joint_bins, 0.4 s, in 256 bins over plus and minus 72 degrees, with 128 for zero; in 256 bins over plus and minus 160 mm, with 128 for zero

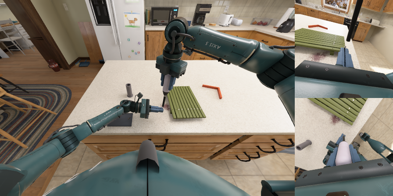R joints 95 27 -81 93 -85 101 113, 468 -88 273, 1 0 -100, -72 -70 -1, 33. L joints 40 19 -60 71 -49 49 -95, 472 -81 88, -3 -99 -12, -100 3 0, 2. Torso joints 377. Base. Head 0 45. Camera 111 0 547, 71 0 -71, 0 -100 0

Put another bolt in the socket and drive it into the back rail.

125 129 126 129 125 125 127 1 128 128 128 128 128 128 128 0 128 128 128 128 128 128
